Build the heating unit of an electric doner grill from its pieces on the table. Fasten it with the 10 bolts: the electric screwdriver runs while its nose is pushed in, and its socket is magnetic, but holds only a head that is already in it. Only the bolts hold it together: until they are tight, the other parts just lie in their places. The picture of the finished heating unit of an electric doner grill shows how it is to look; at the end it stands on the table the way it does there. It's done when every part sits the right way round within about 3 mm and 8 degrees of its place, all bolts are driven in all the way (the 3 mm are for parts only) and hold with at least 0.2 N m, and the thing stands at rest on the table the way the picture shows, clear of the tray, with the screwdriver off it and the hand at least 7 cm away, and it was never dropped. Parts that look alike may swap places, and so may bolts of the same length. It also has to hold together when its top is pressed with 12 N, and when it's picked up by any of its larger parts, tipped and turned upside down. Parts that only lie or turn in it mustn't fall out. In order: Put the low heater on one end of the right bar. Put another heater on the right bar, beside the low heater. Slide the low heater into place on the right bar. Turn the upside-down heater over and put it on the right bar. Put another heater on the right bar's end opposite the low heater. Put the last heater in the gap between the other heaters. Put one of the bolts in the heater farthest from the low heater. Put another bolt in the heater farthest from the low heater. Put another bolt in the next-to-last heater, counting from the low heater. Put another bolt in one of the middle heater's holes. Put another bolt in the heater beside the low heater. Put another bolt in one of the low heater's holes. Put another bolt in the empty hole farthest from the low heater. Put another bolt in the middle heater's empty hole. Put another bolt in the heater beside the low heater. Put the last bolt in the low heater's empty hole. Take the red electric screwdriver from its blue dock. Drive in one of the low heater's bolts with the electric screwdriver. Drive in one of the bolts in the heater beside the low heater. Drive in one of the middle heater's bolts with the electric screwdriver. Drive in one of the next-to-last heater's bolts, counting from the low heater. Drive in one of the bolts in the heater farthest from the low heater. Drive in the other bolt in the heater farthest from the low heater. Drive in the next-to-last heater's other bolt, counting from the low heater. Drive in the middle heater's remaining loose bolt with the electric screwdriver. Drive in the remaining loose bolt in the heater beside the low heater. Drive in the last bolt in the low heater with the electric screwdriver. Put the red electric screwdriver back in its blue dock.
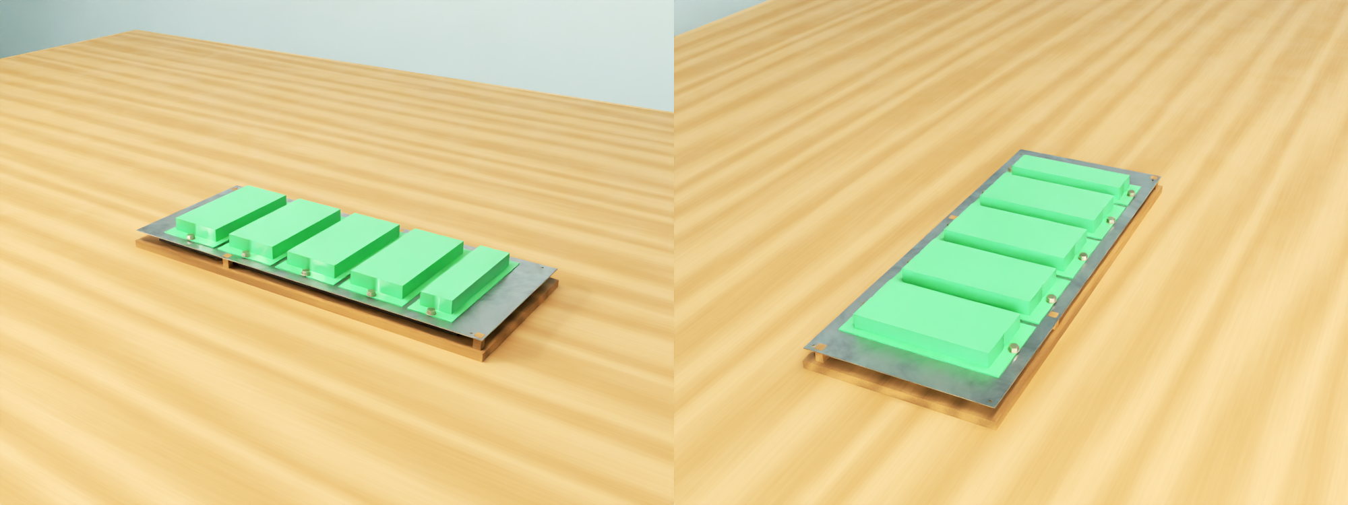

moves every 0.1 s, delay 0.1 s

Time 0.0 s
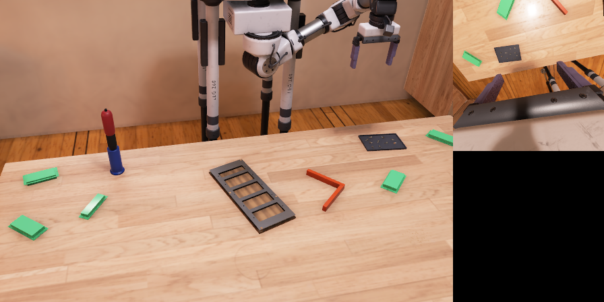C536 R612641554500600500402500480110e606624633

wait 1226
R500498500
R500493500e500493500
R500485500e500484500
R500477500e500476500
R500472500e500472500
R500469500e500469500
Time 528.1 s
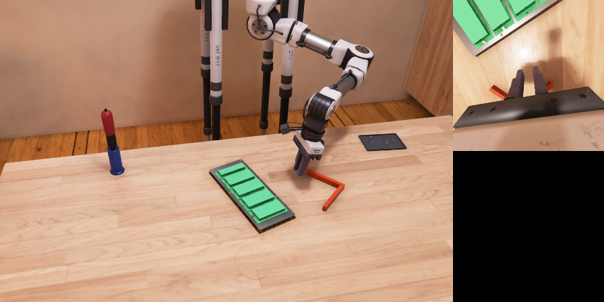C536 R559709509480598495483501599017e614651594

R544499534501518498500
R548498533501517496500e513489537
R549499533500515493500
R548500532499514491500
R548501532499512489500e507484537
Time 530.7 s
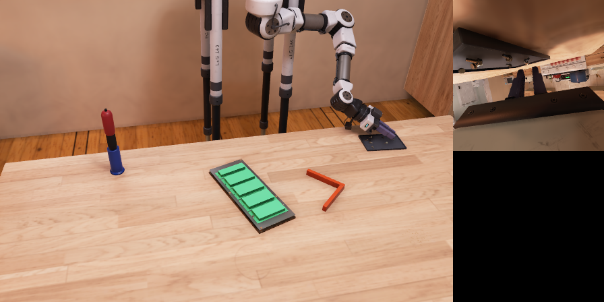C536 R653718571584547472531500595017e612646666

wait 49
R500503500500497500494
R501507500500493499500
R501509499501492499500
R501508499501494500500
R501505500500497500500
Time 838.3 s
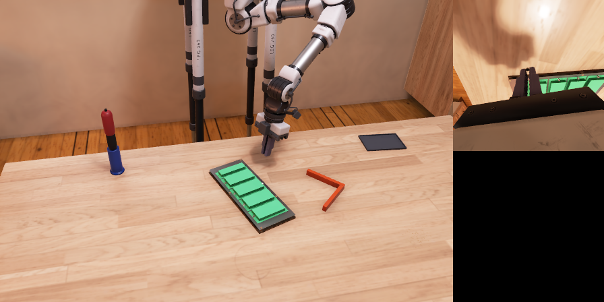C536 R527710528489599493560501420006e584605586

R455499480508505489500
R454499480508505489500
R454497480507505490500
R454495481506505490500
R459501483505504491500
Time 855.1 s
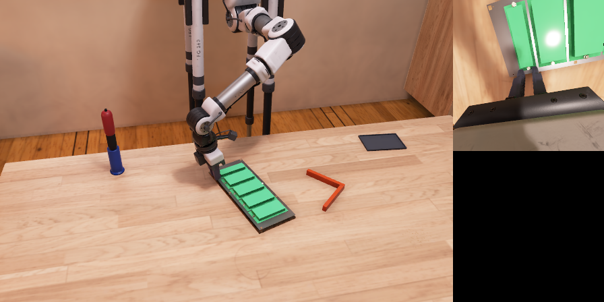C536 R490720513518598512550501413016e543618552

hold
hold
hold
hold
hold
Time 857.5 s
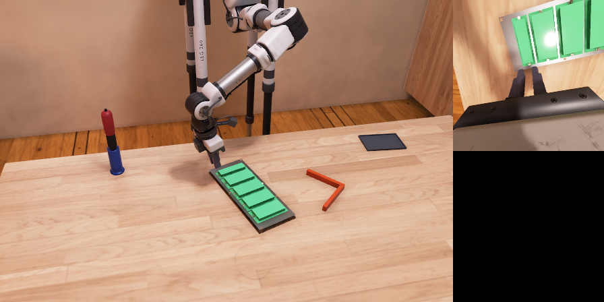C536 R491708513519598510549499413016e546610553

B532519499
R502502498 B533520499
B524515499
hold
hold
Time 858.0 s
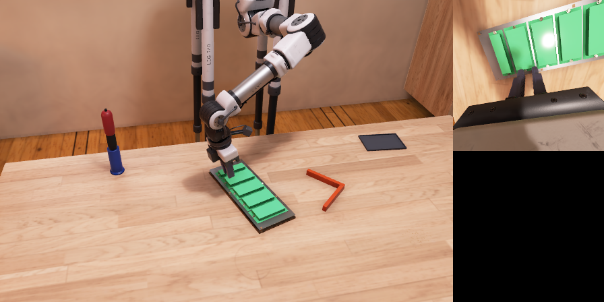C536 R502708501519598511549500413016e556610542

hold
hold
R501501499
hold
hold
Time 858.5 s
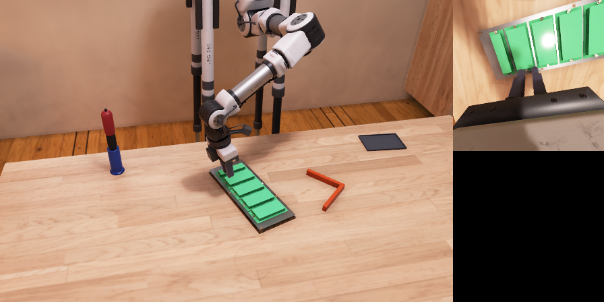C536 R501708502519598510549500413016e555610543

hold
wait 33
R499495500
R497487499
R490477497500503500540
R480469494500508501540
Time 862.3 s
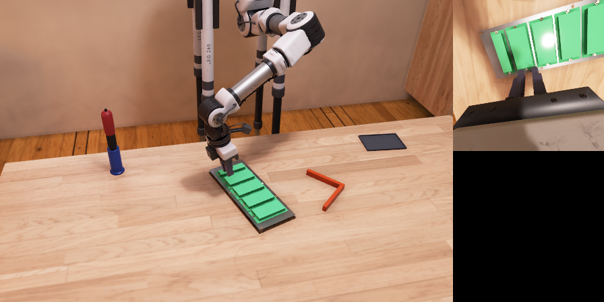C536 R500705502519598510548500413016e554608543

R467466493499514502540
R456470493499521503540
R451475493499525503535
R450477493499527503500
R451477493499527504500
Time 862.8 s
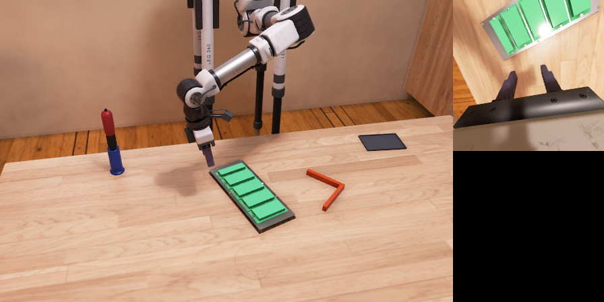C536 R481690498517598503518500402056e542604540

R451476493500527504500
R450475494500526504500
R448476496501526504500
R448477500501526504500
R449477505501526504500
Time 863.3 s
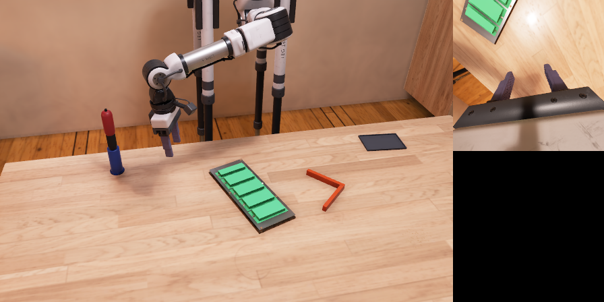C536 R455677495510599497472500404062e526604538

R450478510501525503500
R450480514501524503500
R451482518502522503500
R454483522502521503500
R456485527502519502500
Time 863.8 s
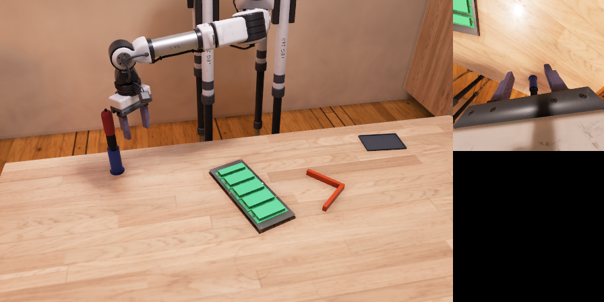C536 R430667502503600497435500424062e509605539

R459488533501518502500
R462490537501516502500
R466491537501514502500
R472492531501511501500
R481493523501508500500
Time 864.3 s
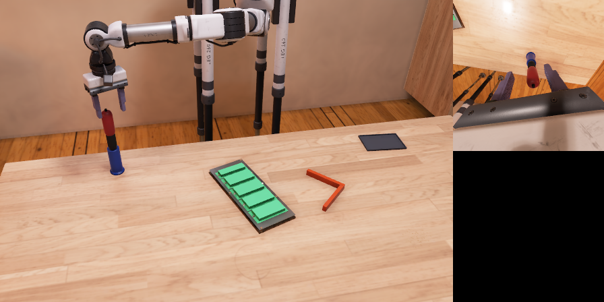C536 R410661519500600499416499446062e497604542

R489495514501504500500
R496497507
hold
R500500500
hold
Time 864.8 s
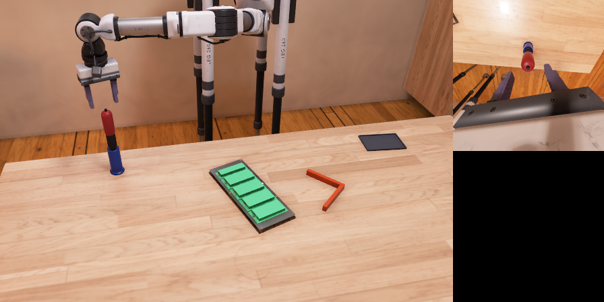C536 R406659524500600500413499451062e495603543

hold
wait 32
R500506500
R501513501e502502499
R501521500501501500500
R500526499501501501488
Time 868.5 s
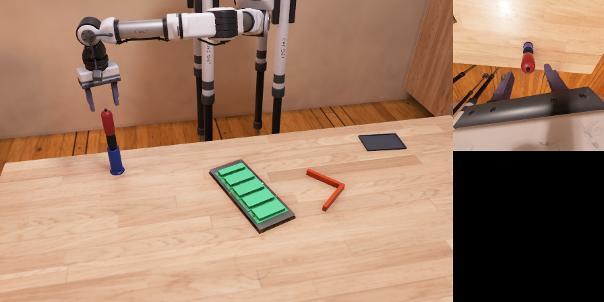C536 R406664524500600500413500451062e495605543

R501529499
R501528499
R501525500
R500524501
R500522501
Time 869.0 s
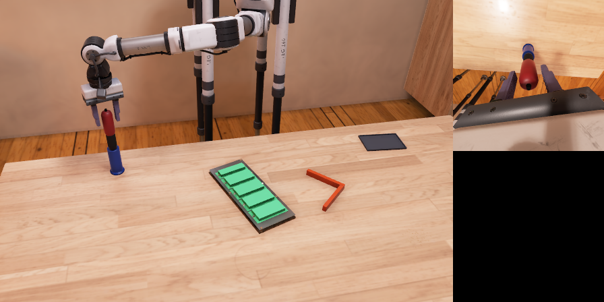C536 R407678524499600501413500451050e496611541

R499518501
R500512501
hold
hold
R500499500500500500460
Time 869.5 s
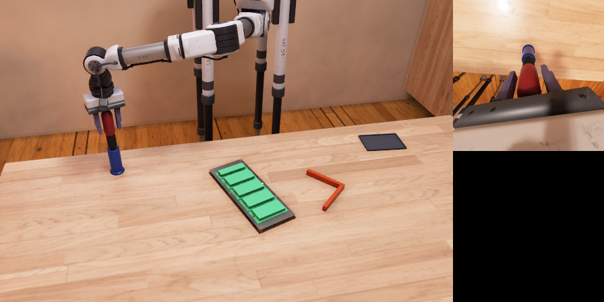C536 R407683524499600501413499451050e495614540

R499499500500500500460
R499500500500500500460
hold
R500500500500500500460
R500500500500500500465
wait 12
R500497500
R500490500
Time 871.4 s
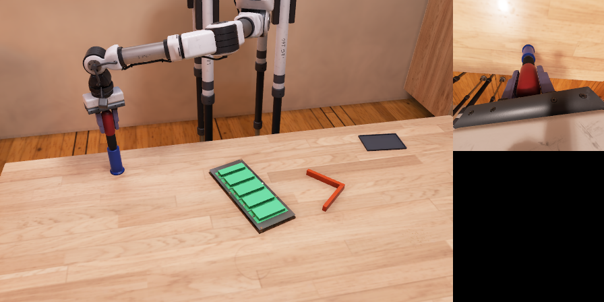C536 R407683524499600501413500451035e495614541

R499480500
R500472500
R500467500
R500461499
R502456499
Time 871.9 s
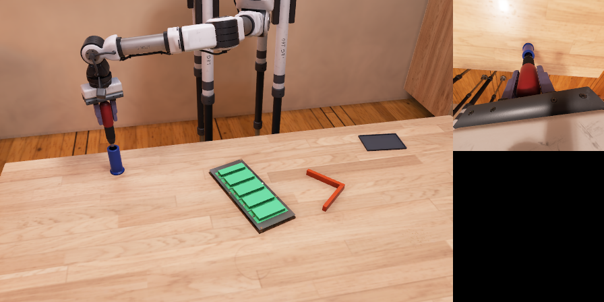C536 R407671524499600501413500451035e495608542

R507456499499500500500
R516463498
R530478495
R545492492
R553501491
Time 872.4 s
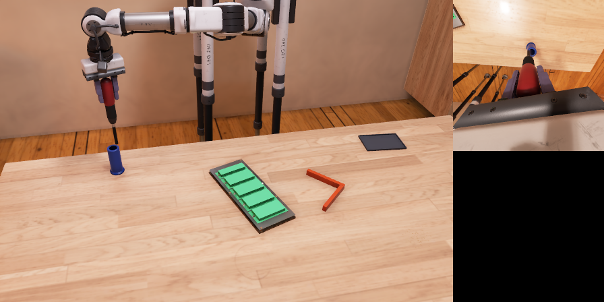C536 R415655523499600500413499451035e507599541

R555504492e553505492
R554507491
R553509490
R553509491
R552508494
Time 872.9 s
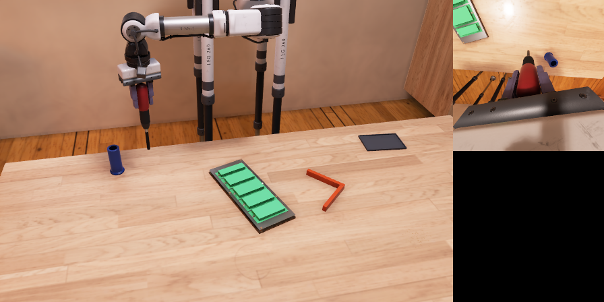C536 R442658518499600500413499451035e533601540

R553507495
R554508495
R555509495
R554509496
R553508495
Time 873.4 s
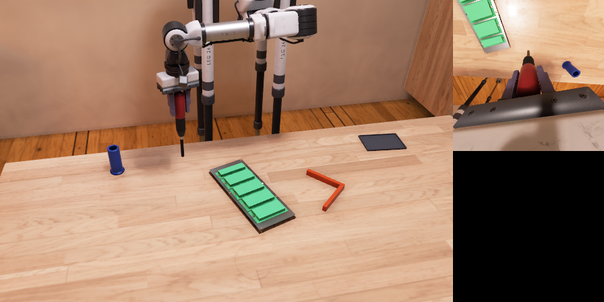C536 R470663515499600500413499451035e558603546

R551508494
R546510494
R536513494
R521516496
R508515498
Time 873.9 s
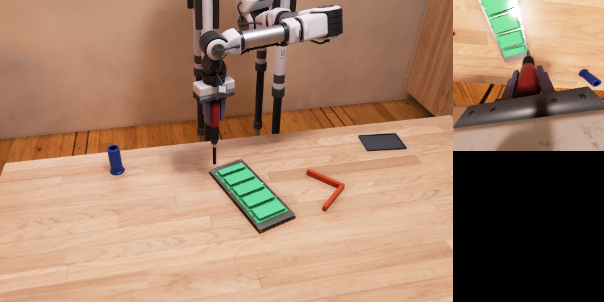C536 R492669512499600500413499451035e574607553

R502509500
hold
hold
hold
hold
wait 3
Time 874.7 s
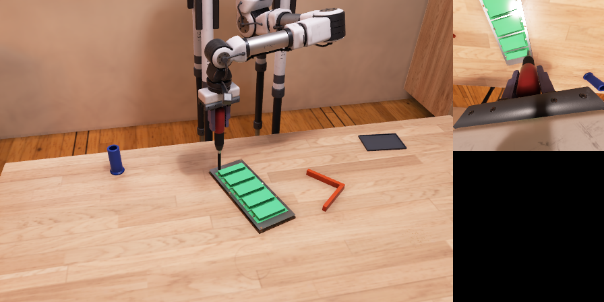C536 R493672512499600500413499451035e574608553

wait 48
R499500500
R497505501
R496510503
R497511503
R499509501
R499507500
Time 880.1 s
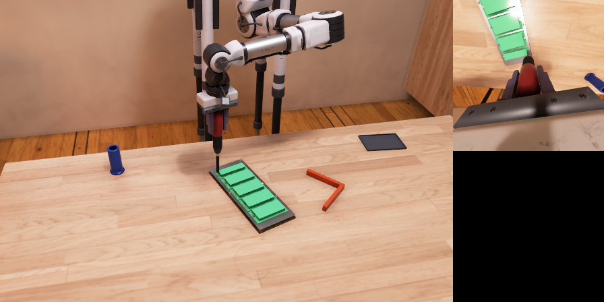C536 R492677513499600500413499451035e573610552

R500506500
R501504501
R502502501
R502501501
R501502500
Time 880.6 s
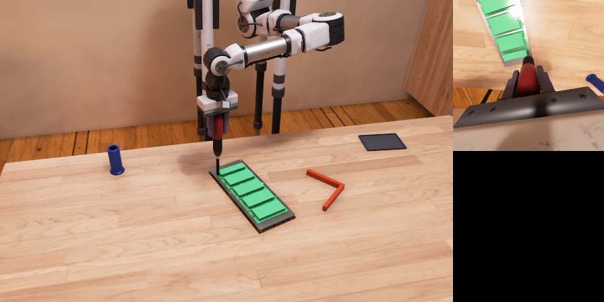C536 R492678513499600500413499451035e574611552

R500503501
R498503502
R497503503
R496502502
R496502502
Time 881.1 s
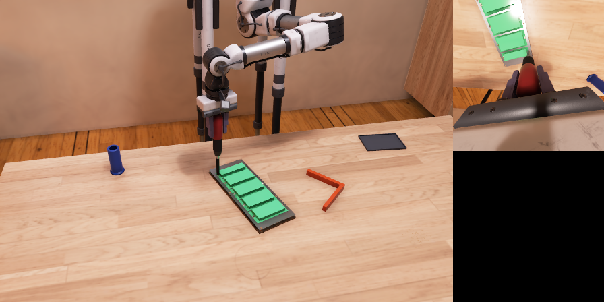C536 R492679514500600499413500451035e573611552

R496502502
R497502502
R497502502
R498502501
R499502500
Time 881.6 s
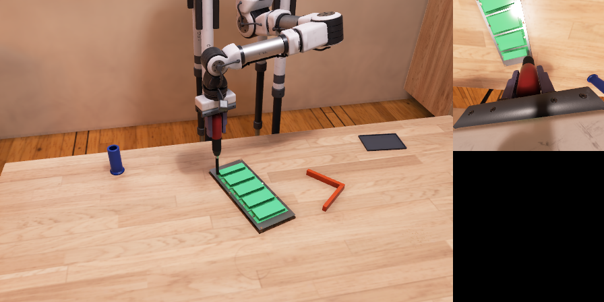C536 R491679514501600499413500451035e572611551

R501501500
R502501500
R502501500
R502501500
R501501499
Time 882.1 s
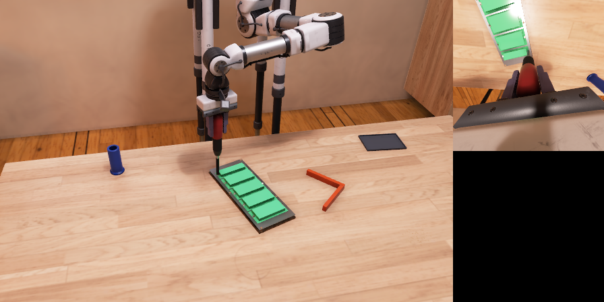C536 R492679514499600500413499451035e574611552

R500500499
R500500498
hold
R501500499
hold
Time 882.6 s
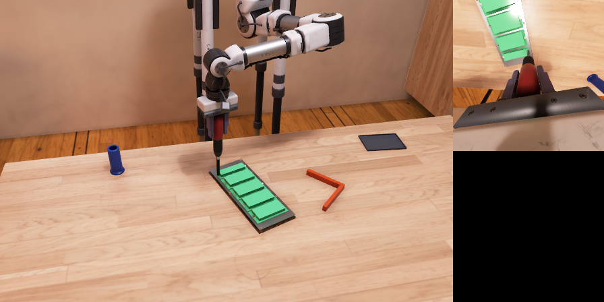C536 R492679514499600500413500451035e574612552

R500500501
hold
R499502500
R500503499
R500504499
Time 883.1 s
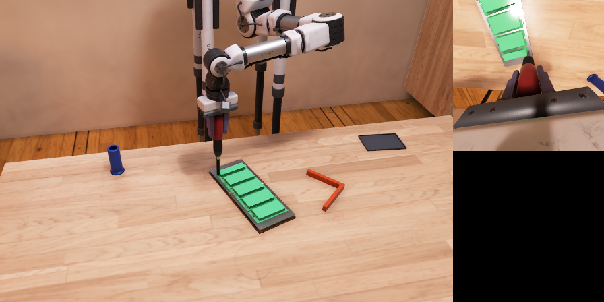C536 R492680514499600500413500451035e574612552

R500504500
R500505500
R500505500
R500505500
R500505500
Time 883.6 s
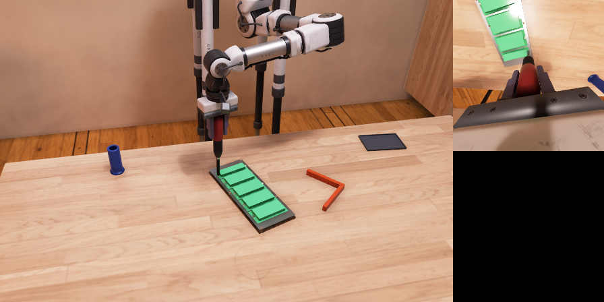C536 R492680514499600500413499451035e574612552

hold
hold
hold
hold
hold
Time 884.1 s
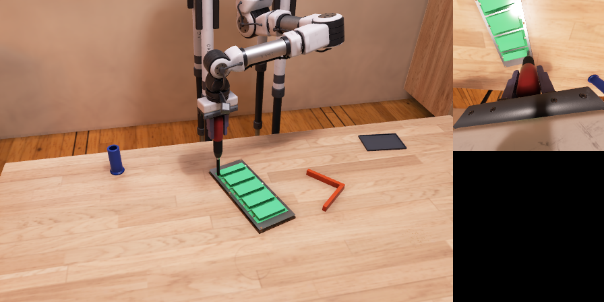C536 R492680514499600500413499451035e574612552

hold
hold
hold
hold
hold
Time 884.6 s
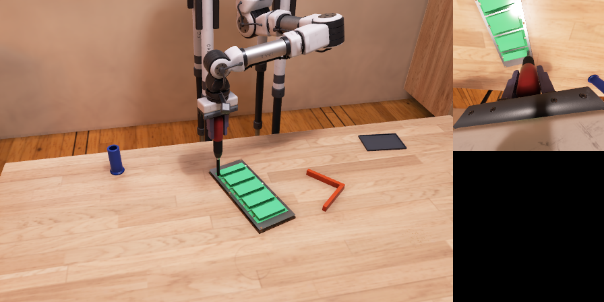C536 R492681514499600500413499451035e574612552

hold
R499504500
R499505500
hold
hold
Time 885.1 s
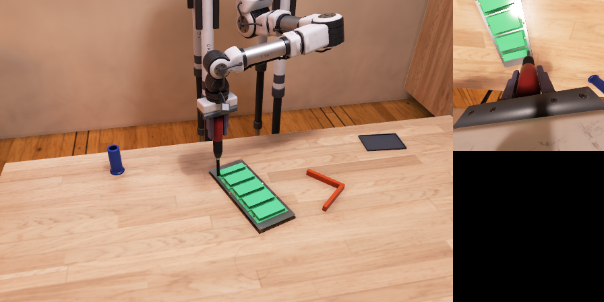C536 R492681514500600500413500451035e573612552

R500505500
hold
hold
hold
hold
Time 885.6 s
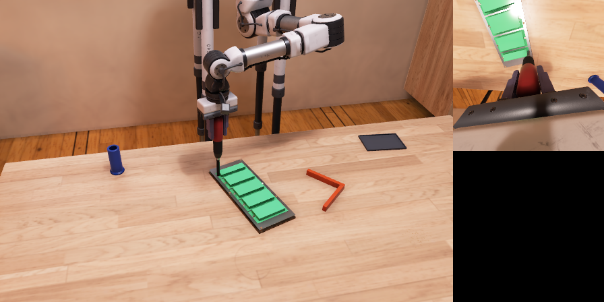C536 R492681514500600500413500451035e573612552

R500505500
hold
hold
hold
hold
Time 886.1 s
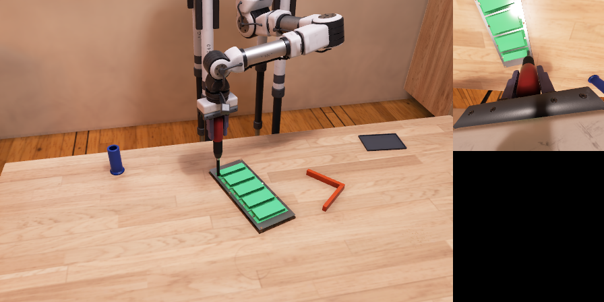C536 R492681514499600500413500451035e574612552

hold
hold
hold
hold
hold
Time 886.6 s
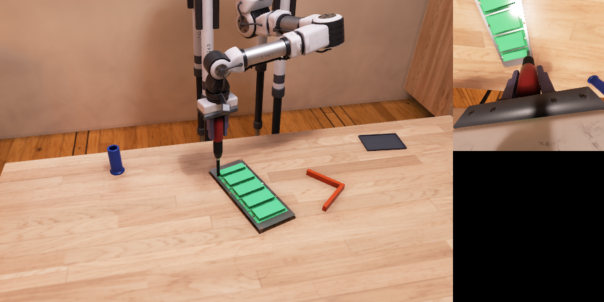C536 R492681514499600500413499451035e574612552

hold
hold
hold
hold
hold
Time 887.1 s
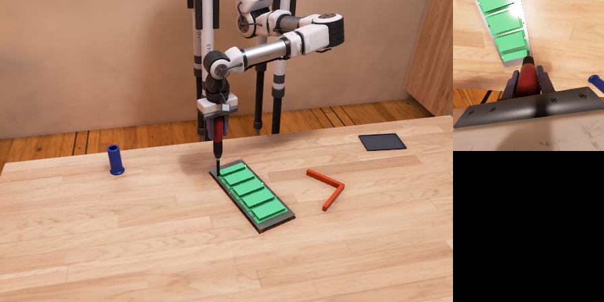C536 R492681514499600500413499451035e574612552

hold
hold
hold
hold
hold
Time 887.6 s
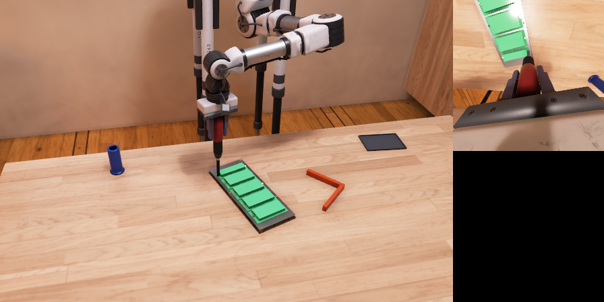C536 R492681514499600500413499451035e574612552

hold
hold
hold
hold
hold
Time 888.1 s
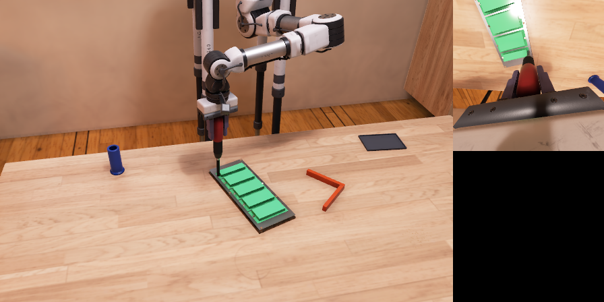C536 R492681514499600500413499451035e574612552

hold
hold
hold
hold
hold
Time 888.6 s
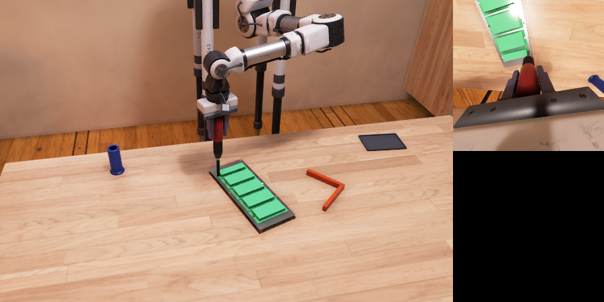C536 R492681514499600500413499451035e574612552

hold
hold
hold
hold
hold
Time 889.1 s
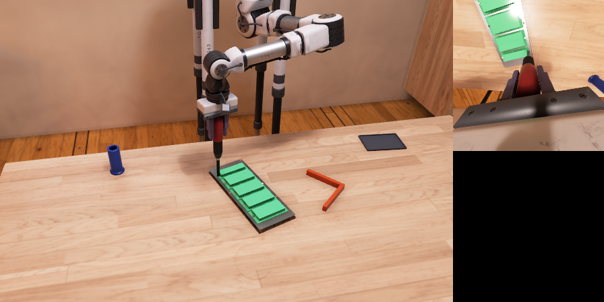C536 R492681514499600500413499451035e574612552

hold
hold
hold
hold
hold
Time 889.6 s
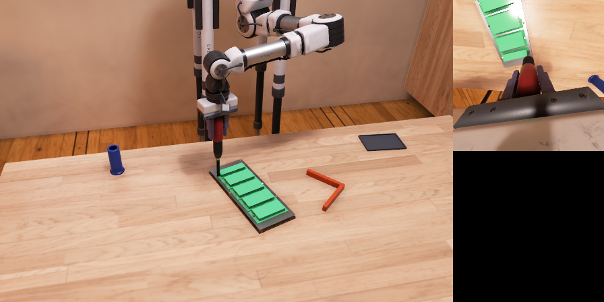C536 R492681514499600500413499451035e574612552

hold
hold
hold
hold
hold
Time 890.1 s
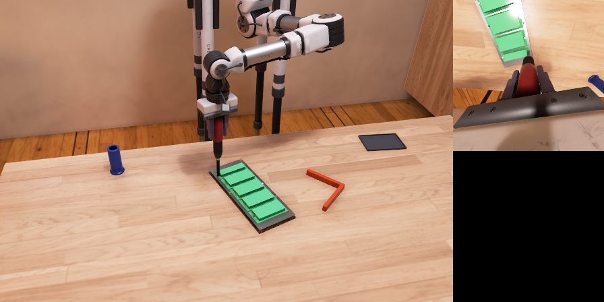C536 R492681514499600500413499451035e574612552

hold
R500499499
R500493499
R502486498
R503480495
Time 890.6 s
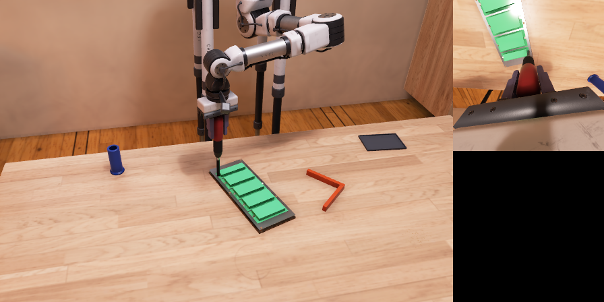C536 R492679513499600500413499451035e574611552

R509480484
R514488472500499500500
R516496470
R512499478
R507499489500500499500
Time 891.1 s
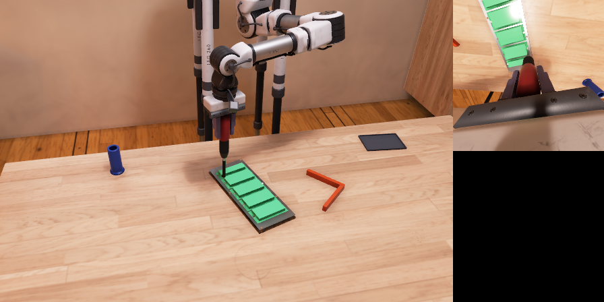C536 R498674503499600500413499451035e574610552

hold
hold
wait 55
R499500501
R496504504
R495507505
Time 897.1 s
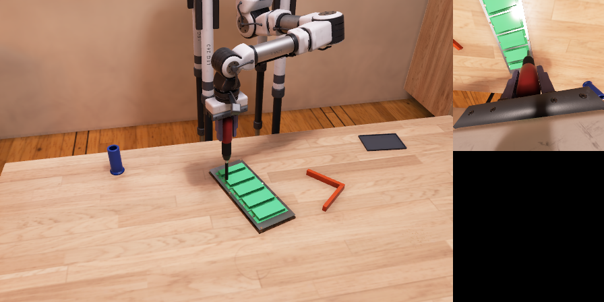C536 R499674502500600500413500451035e573611552

R496508503
R498507501
R499506500
R500504500
R502502500
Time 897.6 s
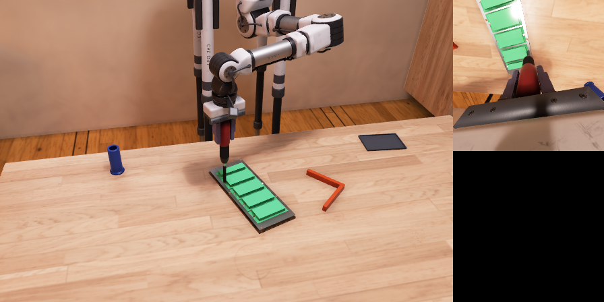C536 R497678503500600501413500451035e573612551

R502501501
hold
R501500501
R501501500
hold
